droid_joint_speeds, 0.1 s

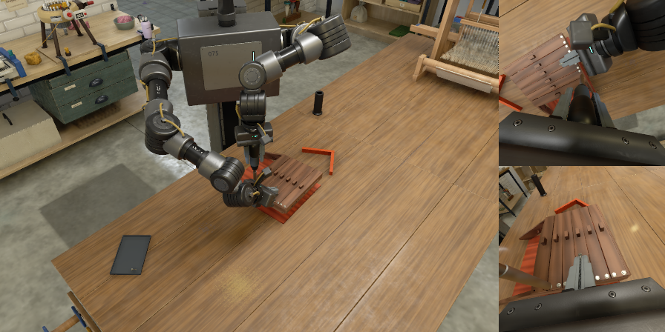R joints 81 4 -104 60 -50 51 -151, 494 74 91, -53 63 -57, 77 64 0, 2. L joints 117 2 -110 103 -66 22 12, 462 16 221, 0 0 -100, 0 -100 0, 35. Torso joints 692. Base. Camera 1377 -139 1008, -74 11 -66, 17 98 -3

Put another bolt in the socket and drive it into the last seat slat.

[0.02, 0.03, 0.02, 0.05, -0.01, -0.01, 0.02, 1.00, 0.02, 0.00, 0.02, 0.01, -0.01, 0.02, 0.01, 0.78, 0.000, 0.000, 0.000, 0.00]
